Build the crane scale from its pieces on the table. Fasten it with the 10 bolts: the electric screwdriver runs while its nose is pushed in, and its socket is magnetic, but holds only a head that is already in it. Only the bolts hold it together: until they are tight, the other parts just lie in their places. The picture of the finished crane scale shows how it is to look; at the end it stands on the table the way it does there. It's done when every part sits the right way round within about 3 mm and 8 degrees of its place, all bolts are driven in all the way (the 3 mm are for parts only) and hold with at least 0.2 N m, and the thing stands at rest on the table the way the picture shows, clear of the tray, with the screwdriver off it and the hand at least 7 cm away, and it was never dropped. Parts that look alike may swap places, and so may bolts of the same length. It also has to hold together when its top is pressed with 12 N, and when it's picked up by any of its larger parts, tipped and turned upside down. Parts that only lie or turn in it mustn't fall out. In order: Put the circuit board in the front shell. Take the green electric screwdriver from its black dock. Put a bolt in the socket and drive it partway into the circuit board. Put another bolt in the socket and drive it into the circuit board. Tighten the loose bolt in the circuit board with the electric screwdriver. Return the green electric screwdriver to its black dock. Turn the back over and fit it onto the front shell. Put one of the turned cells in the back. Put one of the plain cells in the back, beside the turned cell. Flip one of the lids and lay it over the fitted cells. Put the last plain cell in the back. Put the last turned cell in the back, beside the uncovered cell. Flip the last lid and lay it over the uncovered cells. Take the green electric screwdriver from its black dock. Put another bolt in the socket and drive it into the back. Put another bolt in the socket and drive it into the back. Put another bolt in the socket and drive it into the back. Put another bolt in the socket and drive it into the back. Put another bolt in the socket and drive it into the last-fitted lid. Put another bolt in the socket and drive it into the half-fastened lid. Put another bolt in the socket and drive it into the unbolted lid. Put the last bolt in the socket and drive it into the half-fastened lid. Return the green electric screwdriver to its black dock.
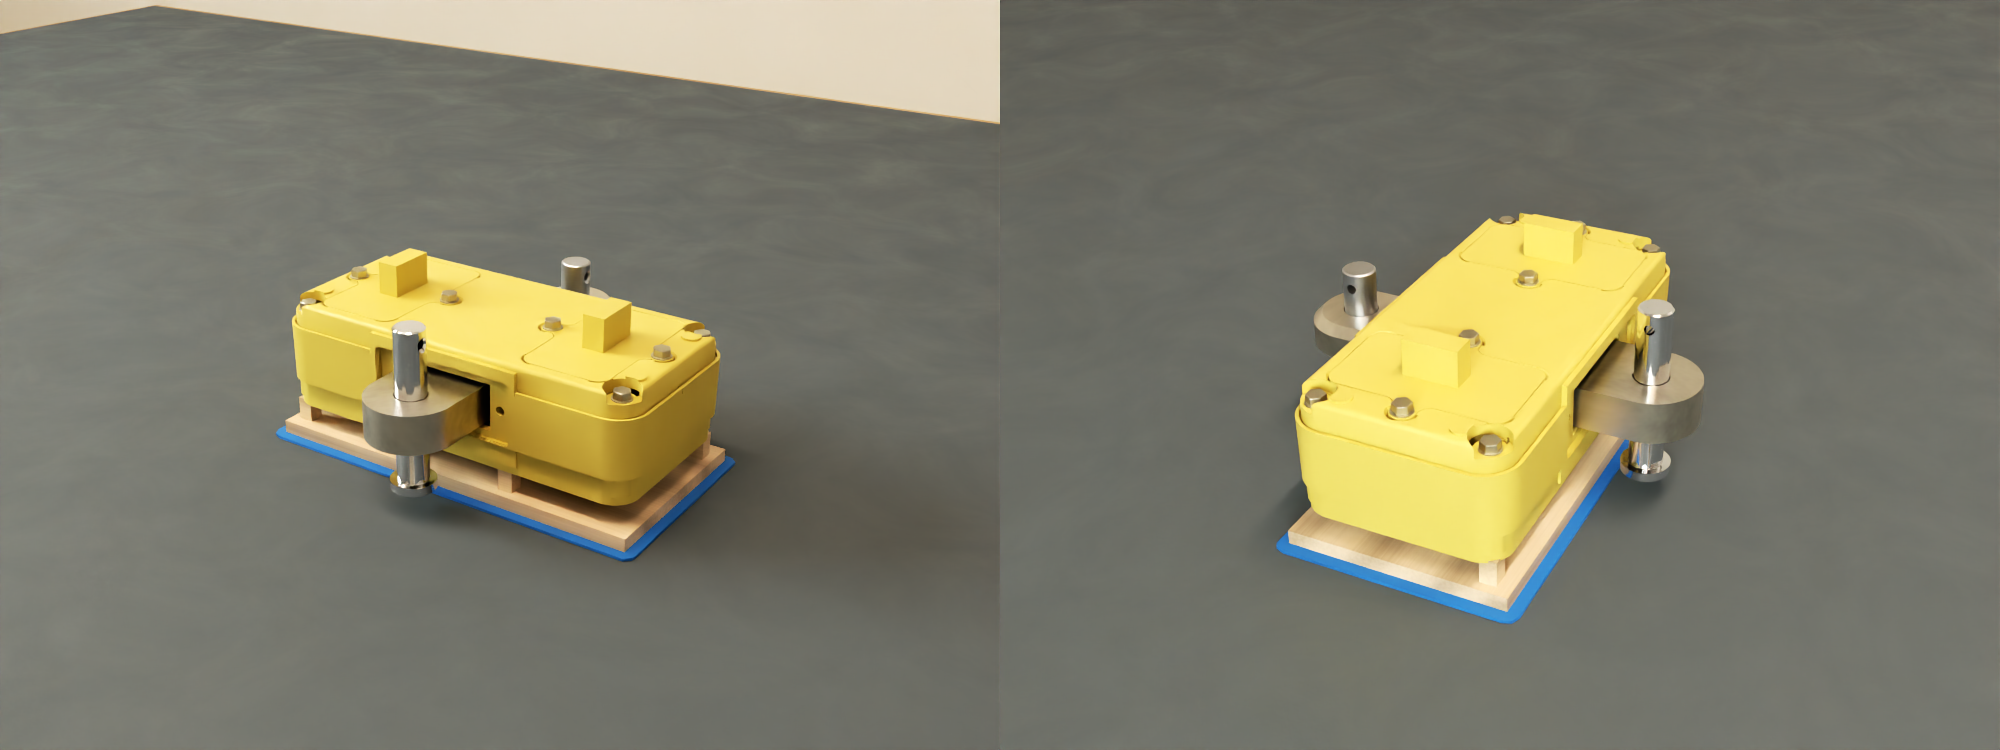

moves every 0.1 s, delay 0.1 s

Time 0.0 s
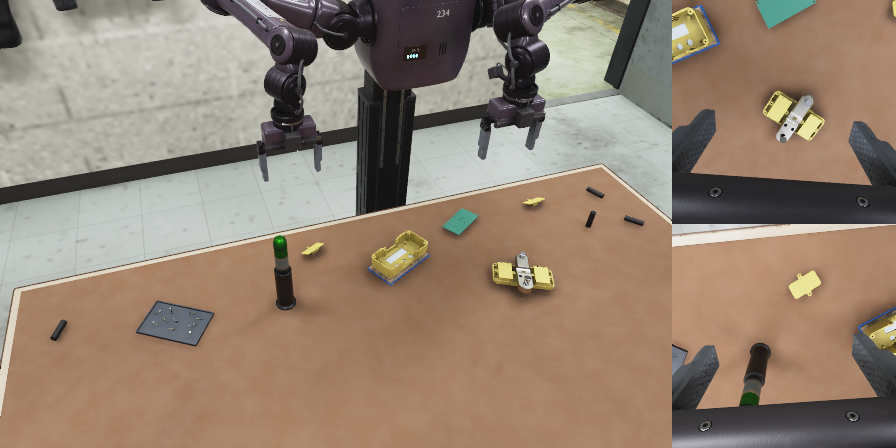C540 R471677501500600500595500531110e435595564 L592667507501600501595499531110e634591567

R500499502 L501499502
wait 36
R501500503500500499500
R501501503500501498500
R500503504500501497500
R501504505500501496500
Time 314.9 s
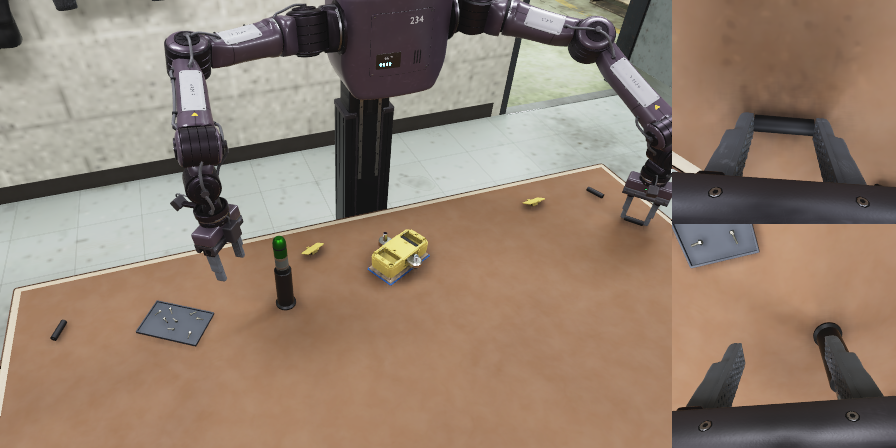C540 R440705455513599495537500593066e417619530 L701740534500600501417499556048e655633582

hold
L500499501500500500492
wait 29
L499498501
L499492502
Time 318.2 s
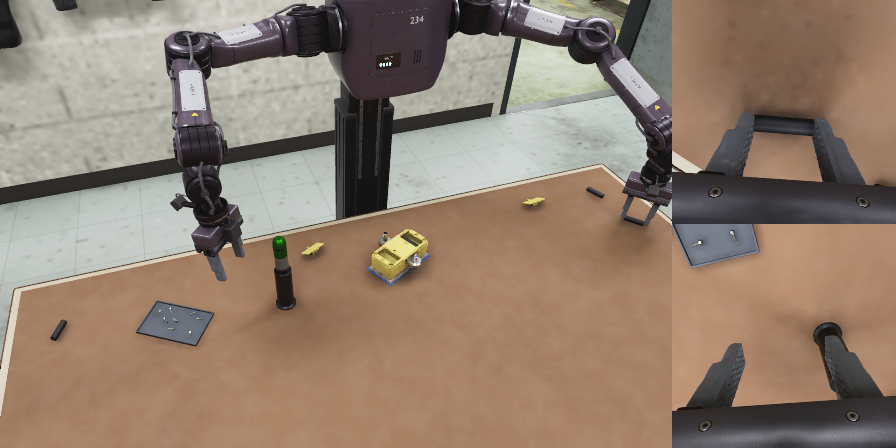C540 R440705455513599495537500593066e417619530 L701740534500600501417499556048e655633582

L498484501
L495474500
L490466499
L481463498
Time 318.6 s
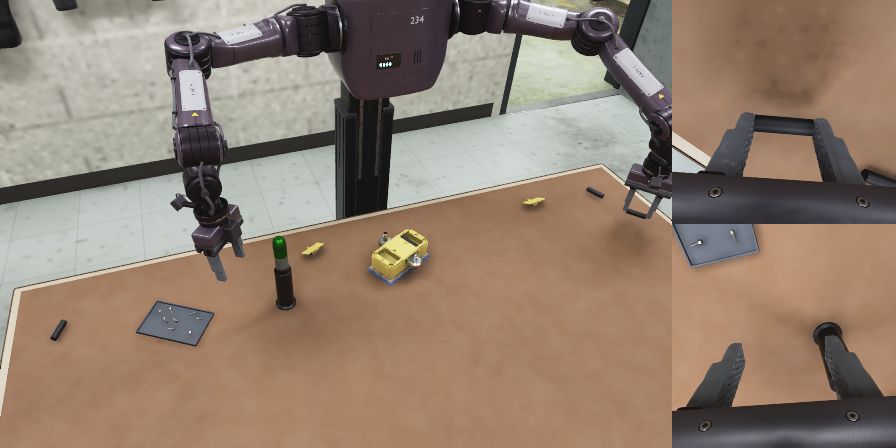C540 R440705455513599495537500593066e417619530 L699732534500600501417500556048e657628585

L472467496500501500500
L463478495
L455490495500502501500
L451497494
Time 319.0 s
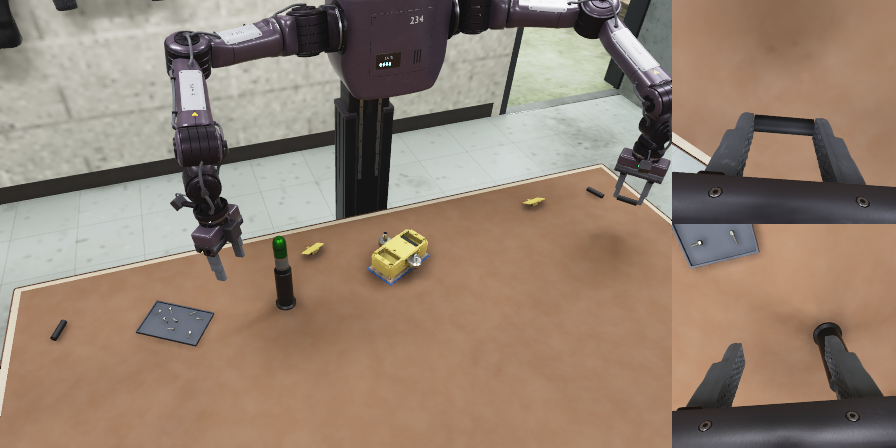C540 R440705455513599495537500593066e417619530 L686720531500600500418500557048e659621594

L450499492500502500500
L449500491500502500500
L448500491500502501500e498498488
Re502500498 L448500491500502501500
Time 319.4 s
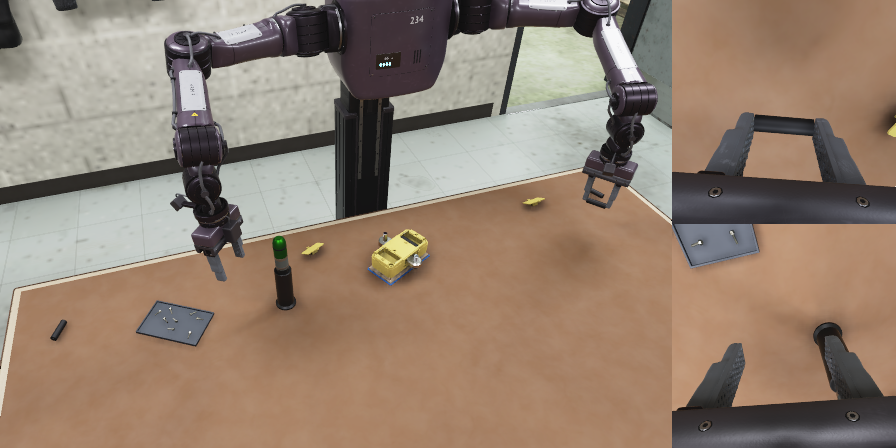C540 R440706455513599495537500593066e417619529 L664720527500600501419500559048e660621596

L449501492500502500500e496499483
Re501504498 L450500493500502500500
L450497492500502501500e494496477
L450501494500502501500
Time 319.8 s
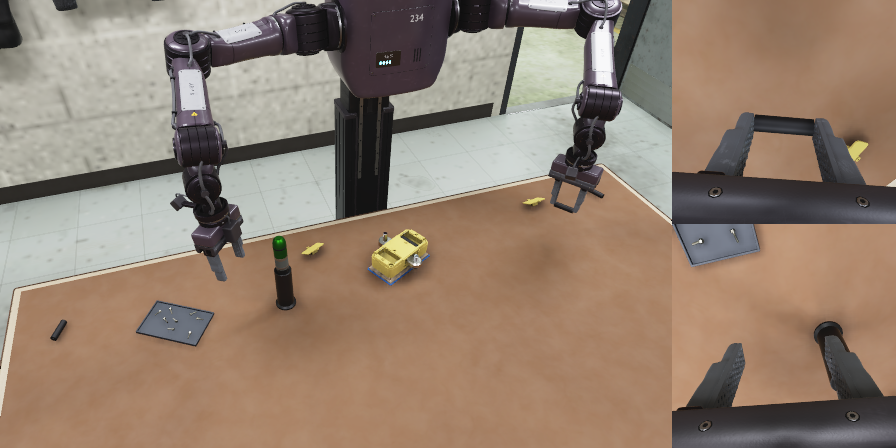C540 R440706455513599495537499593066e417619529 L641720523500600501421500562048e658621590

L450500492500502500500
L450500494500502500500
L450498493500502500500
L450499493500503501500e483500467
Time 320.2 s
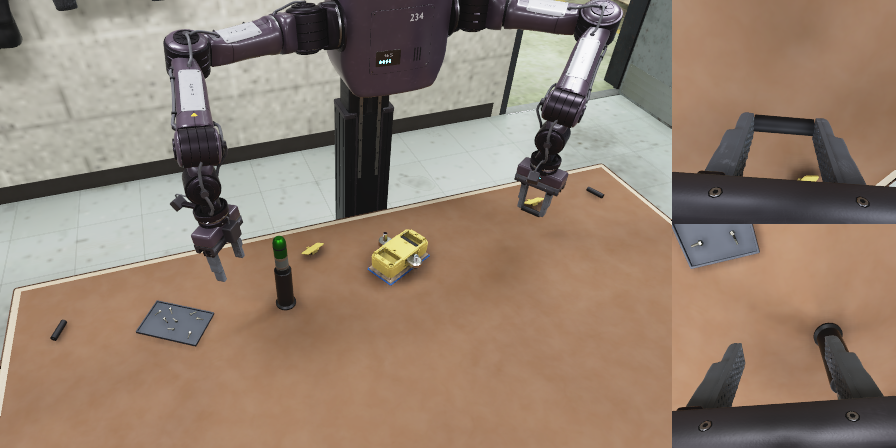C540 R440706455513599495537499593066e417618529 L619720520500600501423500564048e655621579

Re502504498 L450499492
L450499493500502500500e478502465
L451499494500502500500
L451497491499502500500
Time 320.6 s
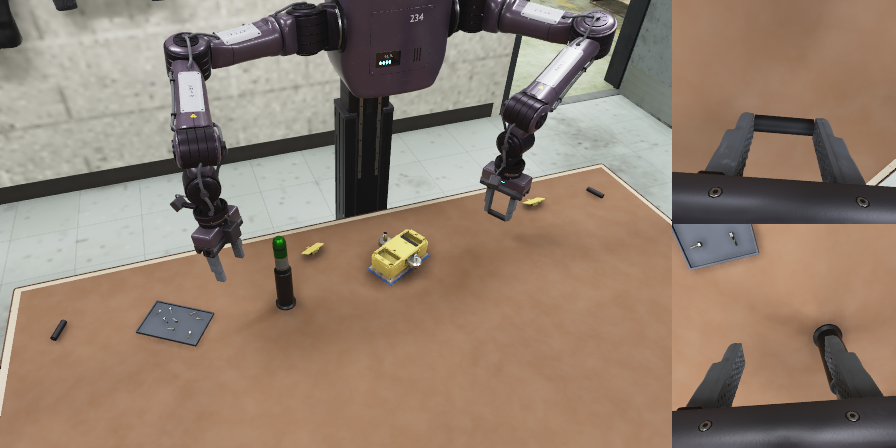C540 R440706455513599495537500593066e417620530 L597720516500600501426499567048e647623565

L451500492500502501500
L451500492500502501500
L451500493500502500500e463500469
Re502498497 L450499493499502500500e458492470
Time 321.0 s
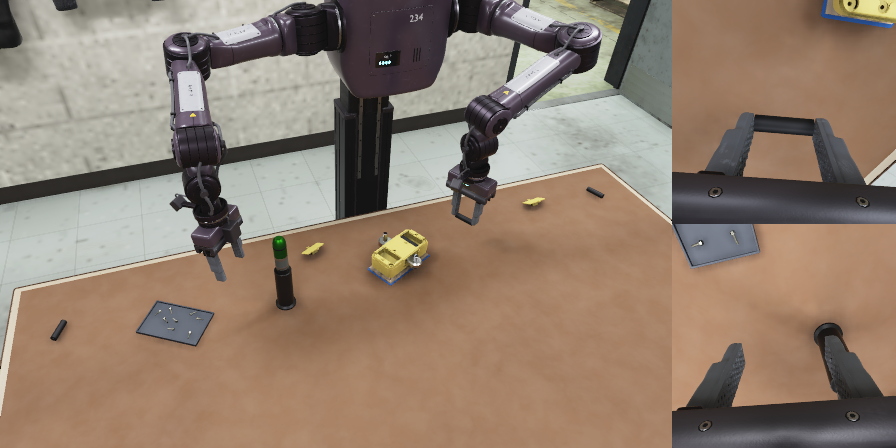C540 R440706455513599495537500593066e417620530 L575720512500600502427499569048e634624551

L451498493499502500500
L453499493500502501500e458496478
L460502496500502500500e460493482
L473499496
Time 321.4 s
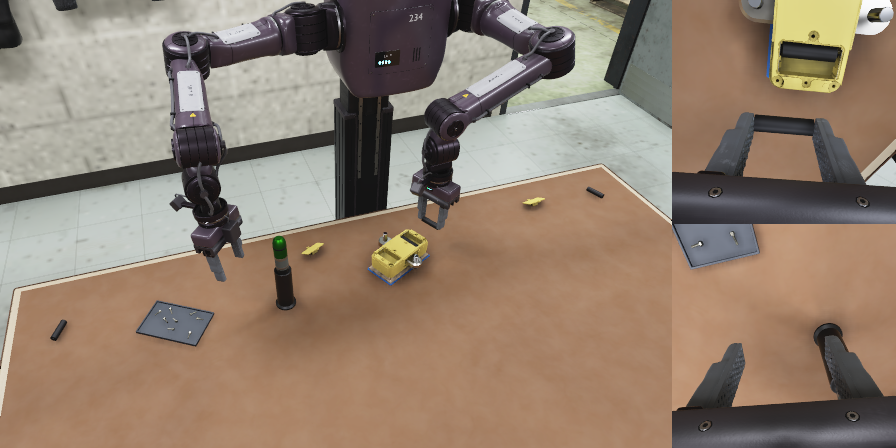C540 R440706455513599495537499593066e417619530 L553720509500600502430499571048e616622539

L485499499
L495499500500500501500
hold
L501499501
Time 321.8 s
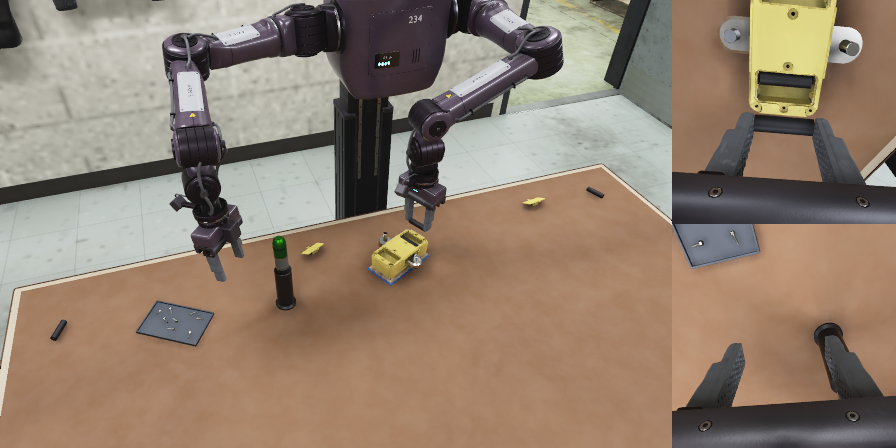C540 R440706455513599495537500593066e417620530 L547720507500600501430499571048e608621536

hold
hold
hold
hold
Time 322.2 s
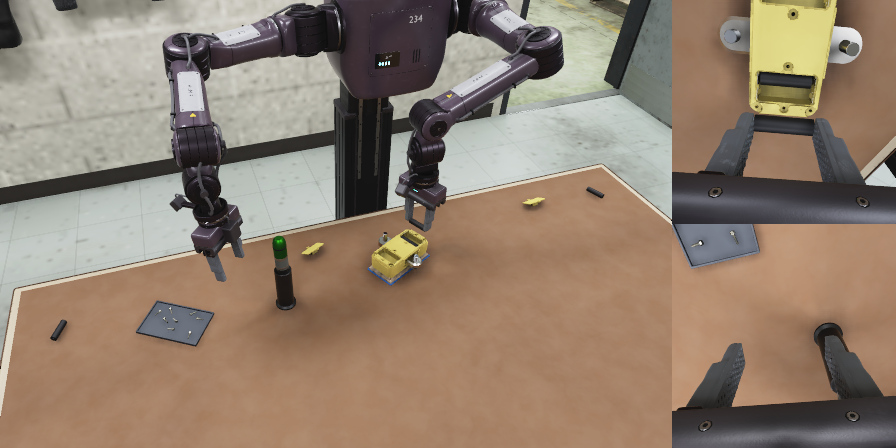C540 R440706455514599495537500593066e417620530 L547720507500600501430499571048e608621536

hold
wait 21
L498504500
L495510498
L495513496
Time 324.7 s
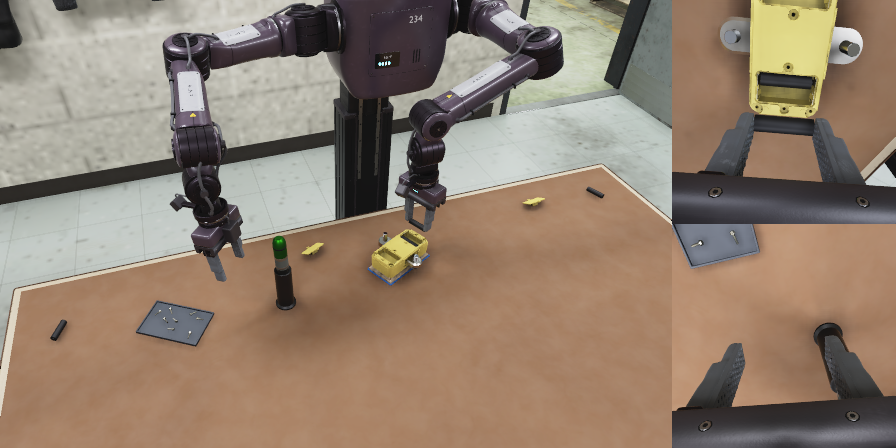C540 R440706455513599495537500593066e417620530 L547721507500600501430499571048e608621536

L495514496
L497513498
L499510500499500499500
L500507501
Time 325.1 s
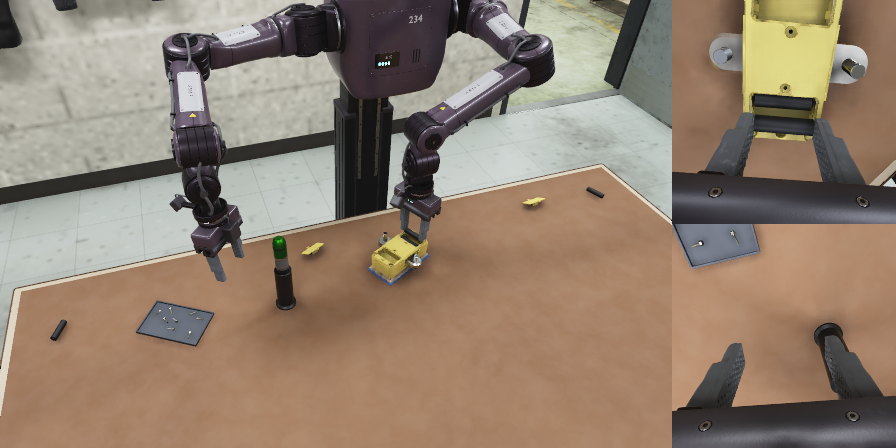C540 R440706455513599495537499593066e417620530 L545727505500600501430499572048e604625535

L500506502
L501504502
hold
hold
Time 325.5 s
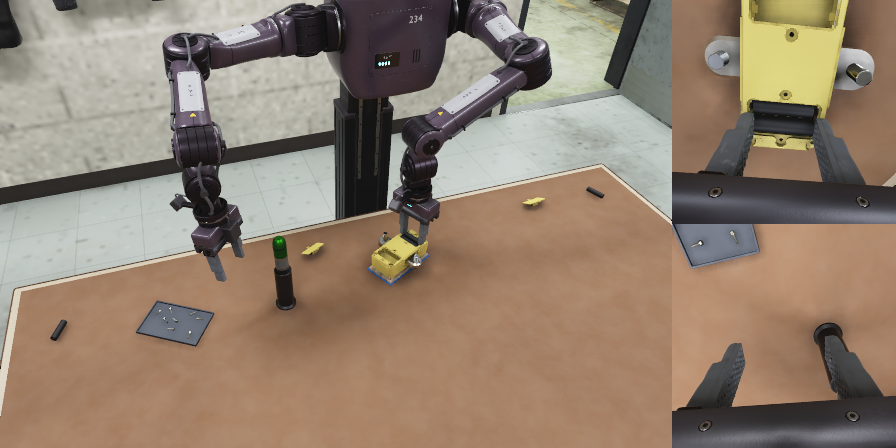C540 R440706455513599495537500593066e417620530 L545730505501600501430500571048e603626535

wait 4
L501501502500500500514
L501501502500500500506
hold
hold
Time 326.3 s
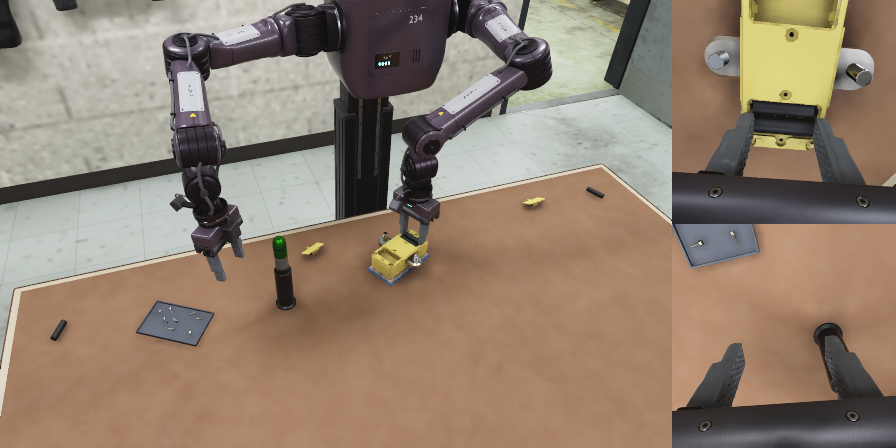C540 R440706455513599495537500593066e417620530 L545730505501600500430501571053e603626535

hold
hold
hold
hold
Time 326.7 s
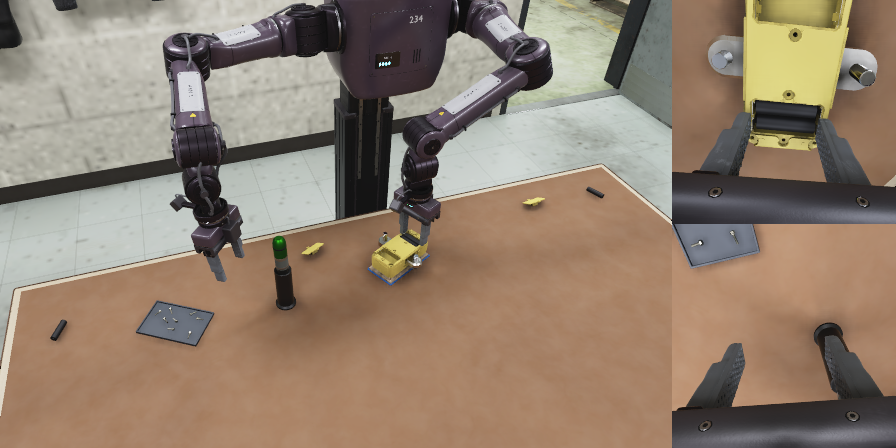C540 R440706455513599495537500593066e417620530 L545730505501600500430501571053e603626535

hold
hold
hold
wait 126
R501495502 L500495504
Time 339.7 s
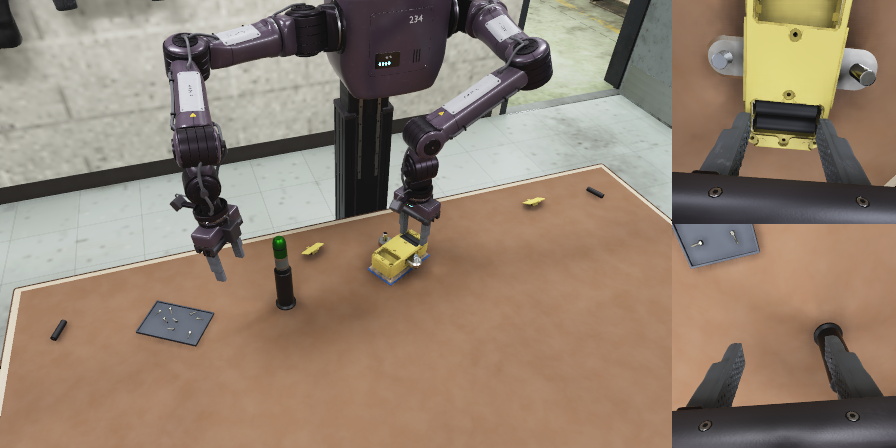C540 R440706455513599495537500593066e417620530 L545730505501600500430500571053e603626535

R500489502 L502488504500500500505
R500478502 L513483507500496500500
R501469502 L523484510500491500500
R505465500 L524489510500480501500
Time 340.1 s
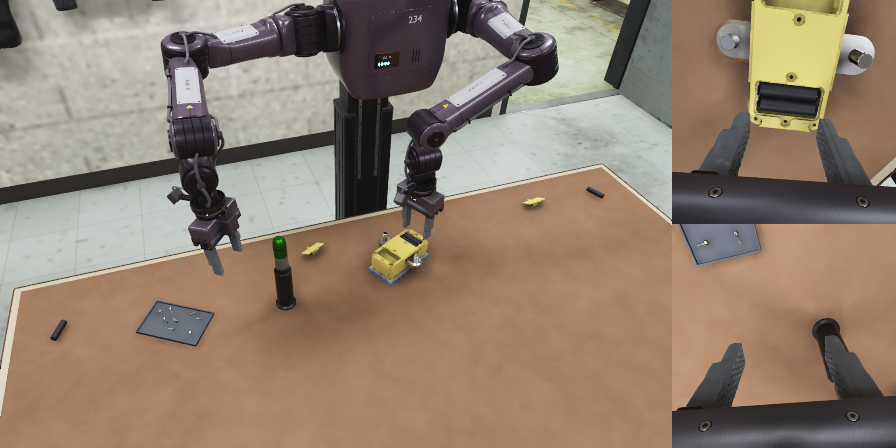C540 R439699455514599495537500593066e417619530 L548725507501600501427500568054e606624536

R508464497500500500500e506483494 L519496509500469500503
R511464494499500499500e509475492 L516500507500464500500
R512465492499500498500e511474492 L514500506500463500503e513507506
R511472494 L515499506500462500500
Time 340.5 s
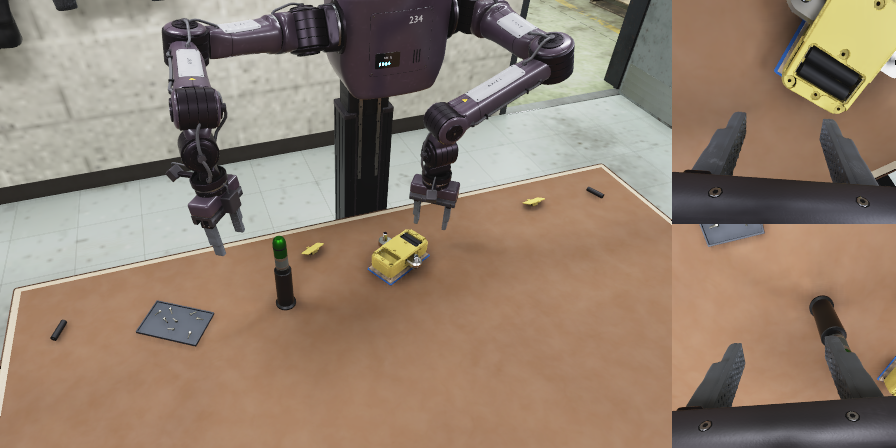C540 R443684453515599494537500593066e418613530 L557723510500600501404500528063e616625540

R509481496500500499500e509486493 L515498507500462500500e511495505
R505491499 L516499507500462500500
R502496501 L515498506500462500504
R501499502 L515499507500462500500e511500507
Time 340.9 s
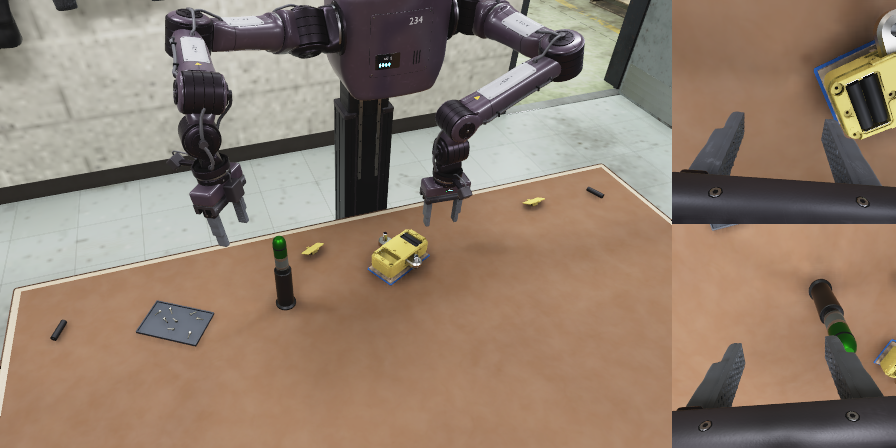C540 R446677451516599494537500593066e421607528 L563723512500600501404500471067e623625543

Re502498498 L515500507500461499500e509494506
L515500507500461500500
L515501508500462500500
L515499506499462500500e511499508
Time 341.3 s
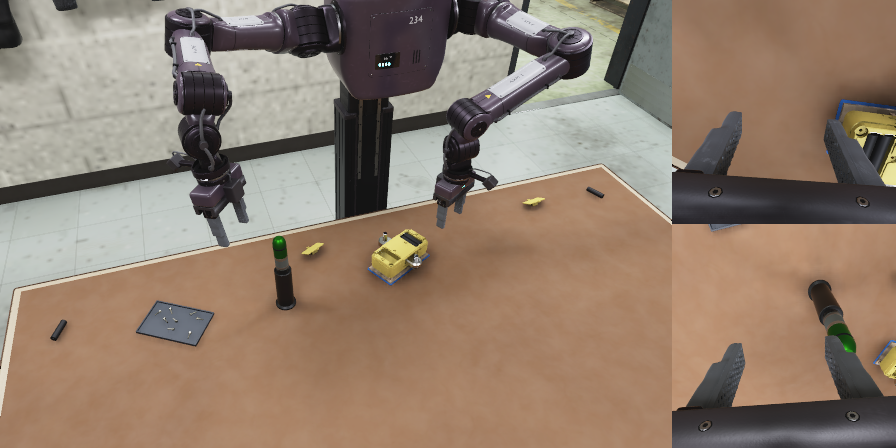C540 R446677451516599494537499593066e421606528 L569723515500600501437501422067e628626546

L515500508500462500500e508493506
L515498507500462500500
L515499508500462500500
L515499507500462500500
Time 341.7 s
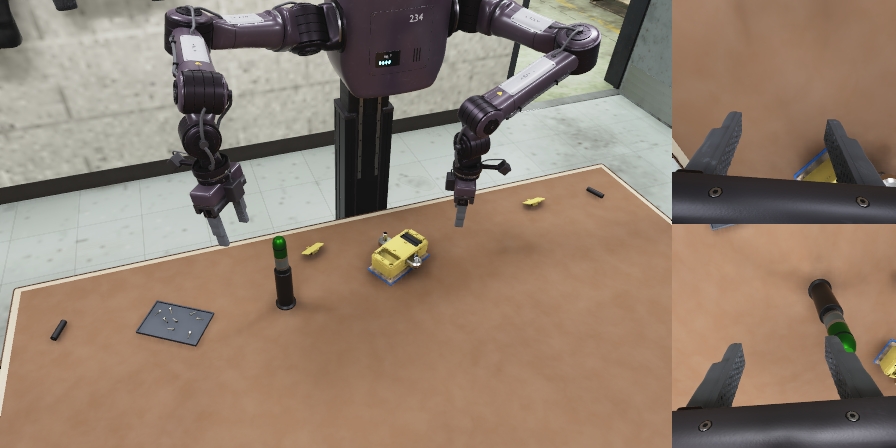C540 R446677451516599494537499593066e421606528 L576722518500600501490501400067e634625551

L515499507500462500500e509496508
L516500507500462500500e508492507
L516499507500462500500
L515499508500462500500
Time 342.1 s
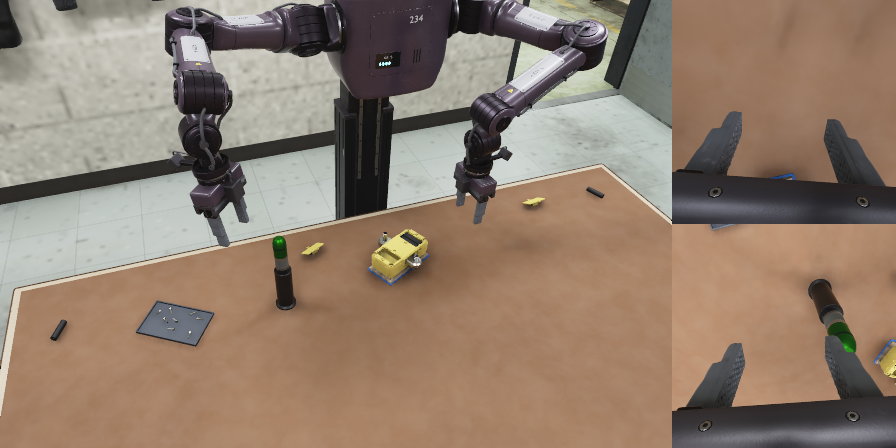C540 R446677451516599494537499593066e421606528 L582723521500600500547500412067e639625555

L515499508500462500500
L516500508500462500500
L516499506500462500500e509502512
L516499506500462500500e508495510
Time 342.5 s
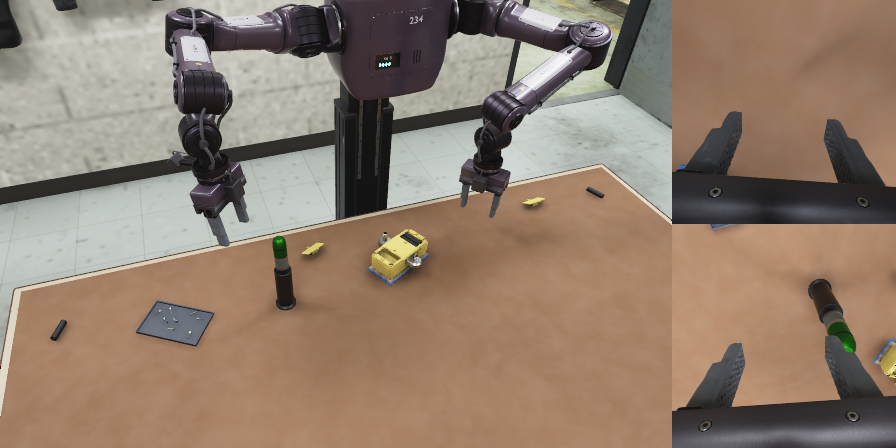C540 R446677451516599494537500593066e421606528 L589722523500600500588500452067e645627562

L516500507500462500500e508492510
L515500508500462500500
L515499507500463500500
L513501507500469500500
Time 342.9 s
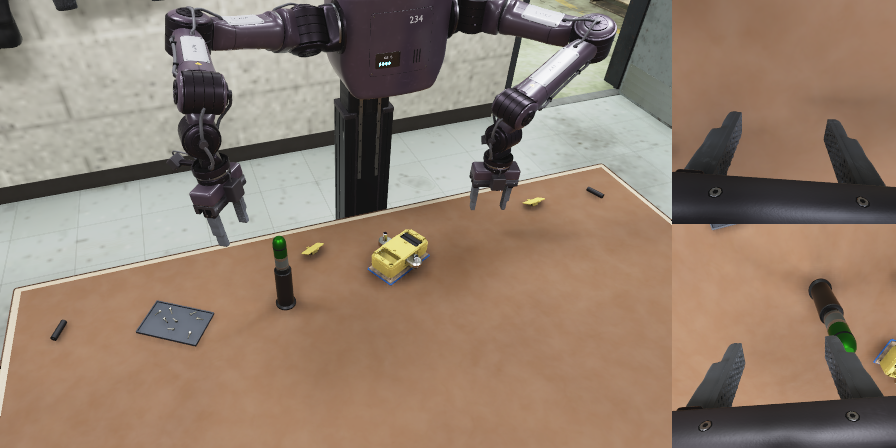C540 R446677451516598494537500593066e421606528 L595722526500600501600500509067e649626567

L510500505500475500500
L507499504500482500500
L504499503500489500500e502498502
L502499502500495500500
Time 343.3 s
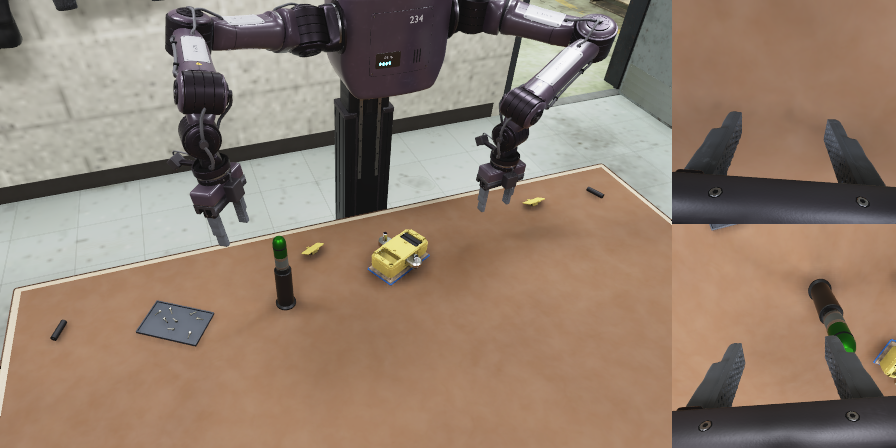C540 R446677451516599494537499593066e421606528 L599722528500600501591499542067e651627572

hold
hold
hold
hold
hold
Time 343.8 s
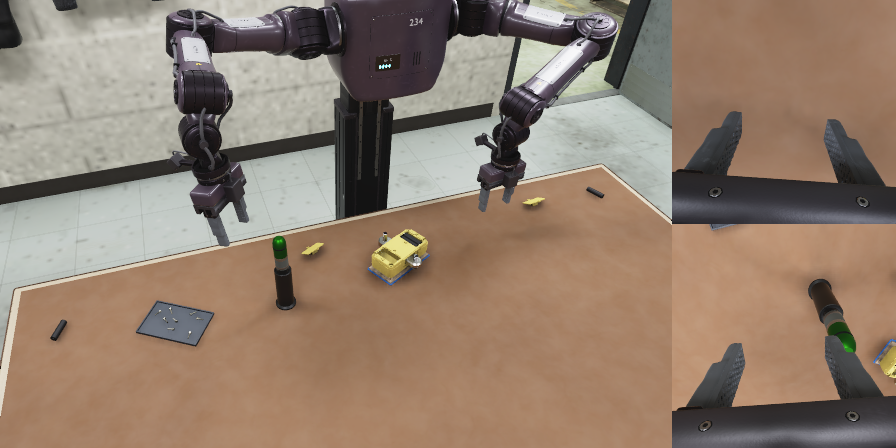C540 R446677451516599494537500593066e421607528 L600722528500600501590499544067e651627572

B498507500
B494519500
B489533500
B485544501
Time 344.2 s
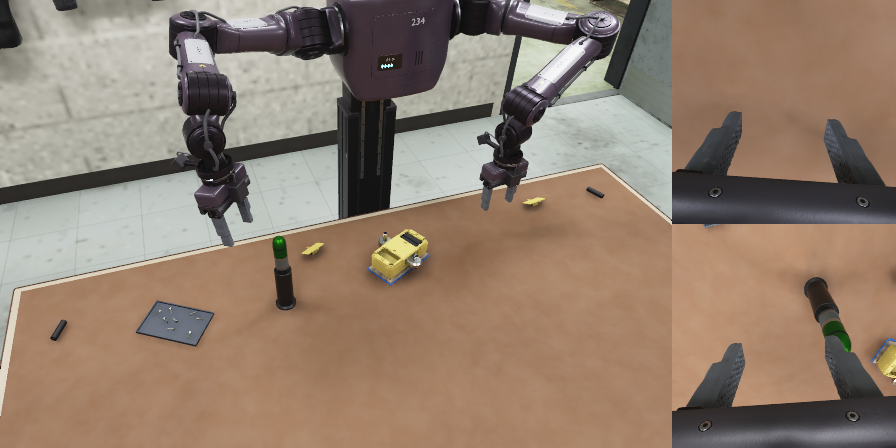C540 R450678453517598494537499593066e424607530 L603722530501600501590499544067e655627574

B482552501
B482555501
B482553501
B484548501
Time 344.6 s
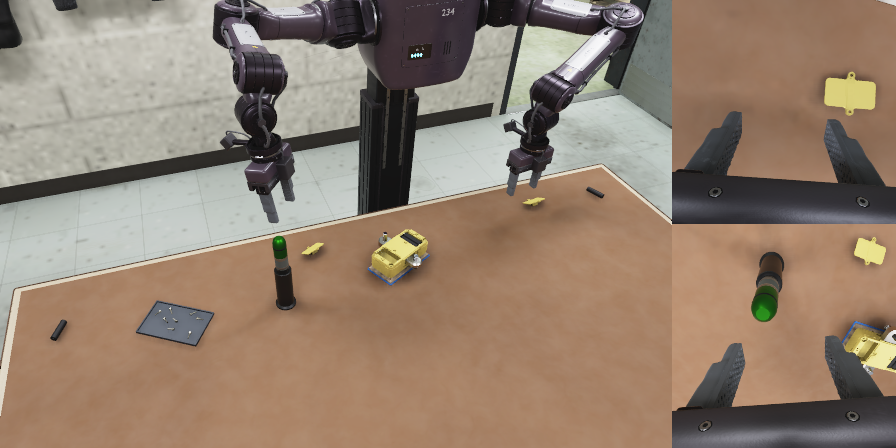C540 R471676469516599494537500593066e442607543 L624722546500600501590500544067e673627589

B487539500
B491527500
B496513500
hold
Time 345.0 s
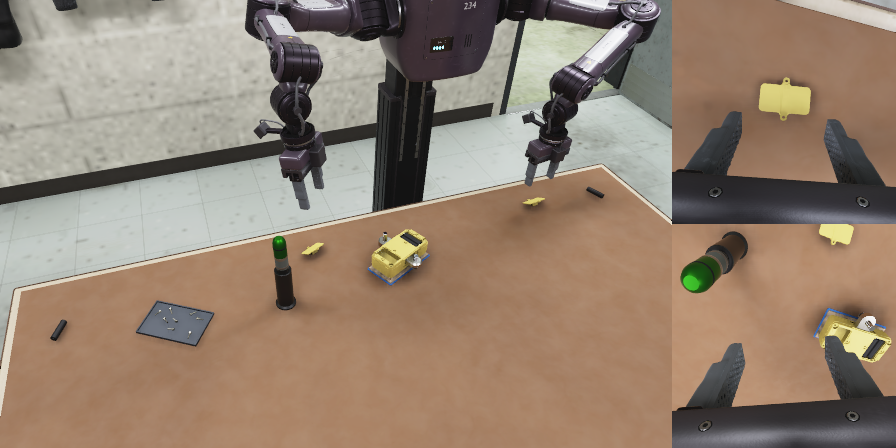C540 R485676479516599494537500593066e457607554 L638722556500600501590500544067e688627599

hold
hold
hold
hold
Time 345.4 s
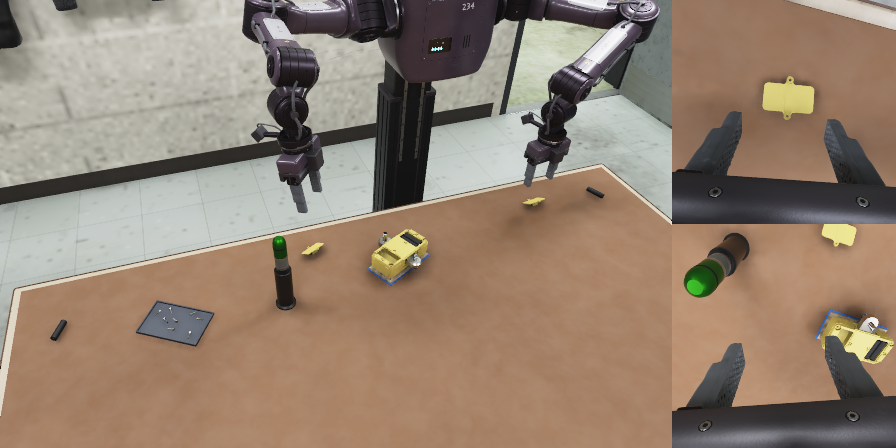C540 R483678477516598494537499593066e458607554 L636722554500600501590499544067e688627599

hold
hold
hold
hold
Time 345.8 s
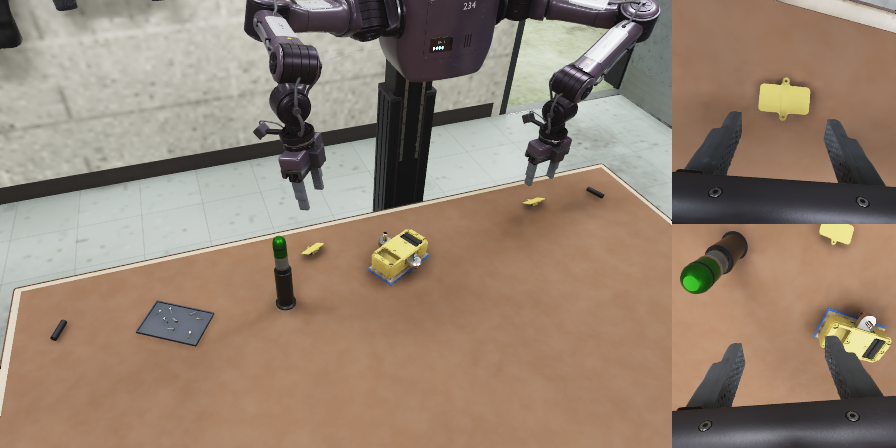C540 R484677478516599494537500593066e458607554 L637722555500600501590499544067e688627600

hold
hold
hold
hold
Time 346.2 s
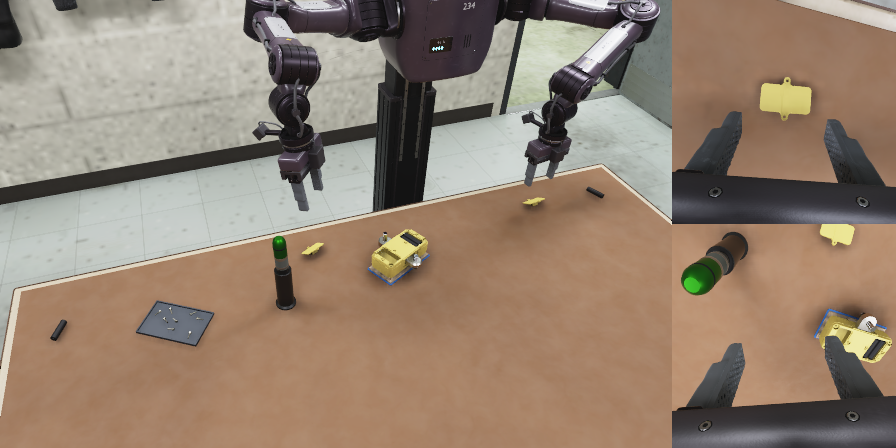C540 R484677478516599494537500593066e458607554 L637722555500600501590499544067e688627600

hold
hold
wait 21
L501504501
L501512501
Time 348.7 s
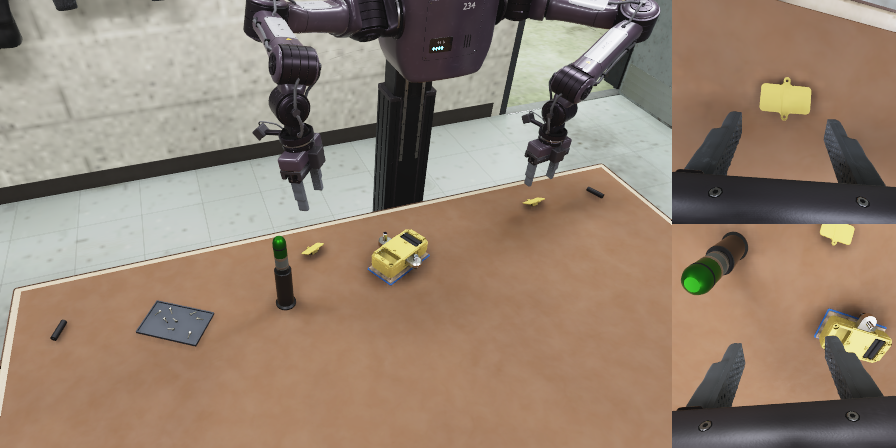C540 R484677478516599494537499593066e458607554 L637722555500600501590499544067e688627600

L501522502
L501530502499501500500
L501531501
L501526501
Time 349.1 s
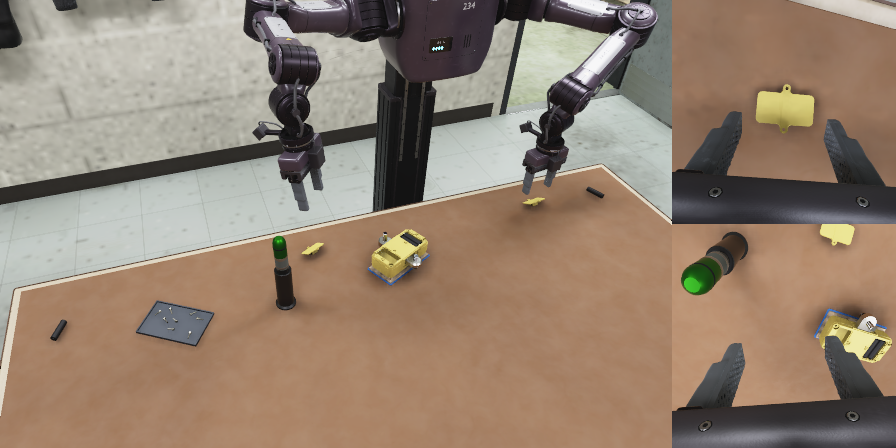C540 R484677478516599494537500593066e458607554 L637731555500600501590499544067e687631599

L501519501
L501513501
L502507501
hold
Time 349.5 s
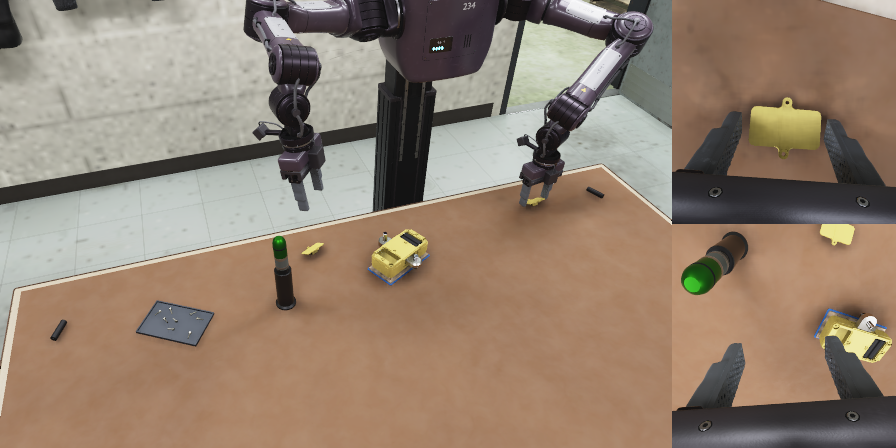C540 R484677478516599494537500593066e458607554 L637741555500600501590500544067e686636598

hold
L500500501
hold
L500499501500500500493
Le499497497
hold
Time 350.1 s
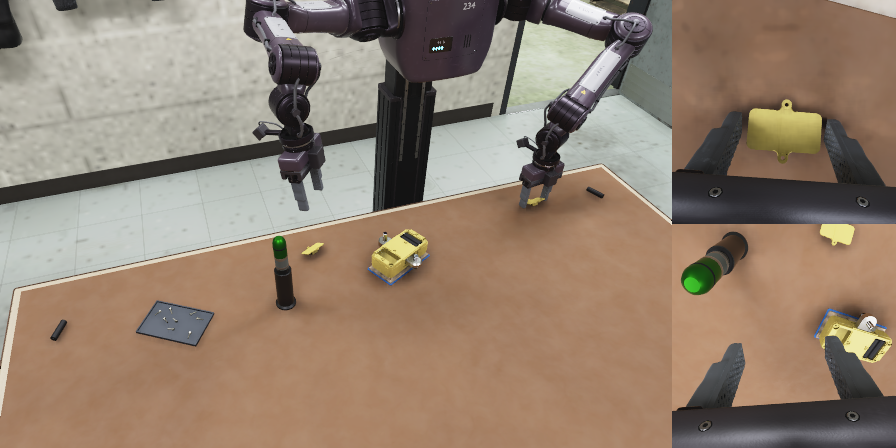C540 R484677478516599494537499593066e458607554 L637741555500600500590500544067e686636598

hold
L501500501500500500493
L501500501500500500493
L500500501500500500493
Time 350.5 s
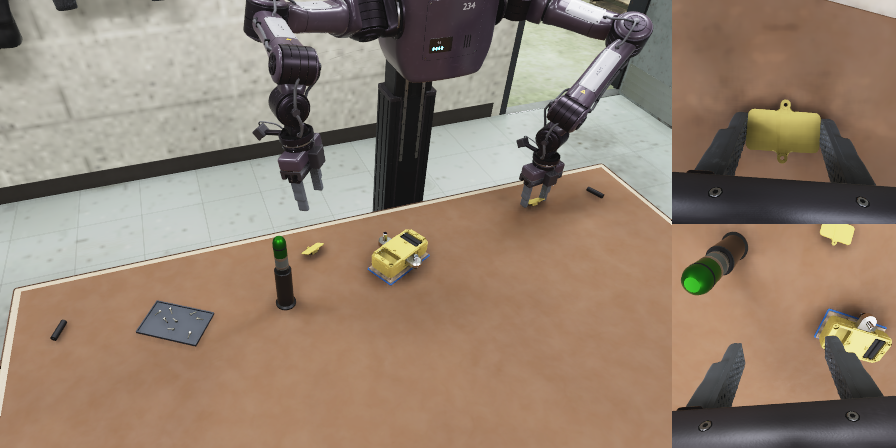C540 R484677478516599494537499593066e458607554 L637741555500600500590500544058e686636597

hold
L500500502500500500493
hold
hold
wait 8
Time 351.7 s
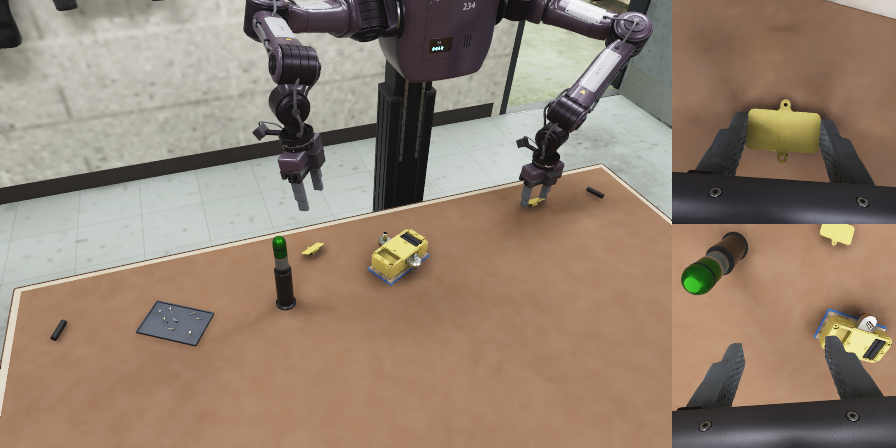C540 R484677478516599494537499593066e458607554 L637741555501600501590499544057e686636597

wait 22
R501499502500500500503 L501499501
R505500503501501499500 L501494501
R510501506502502497489 L501486501
R519502510504504493500 L501477501
R528504514506506489476e500502499 L500469501
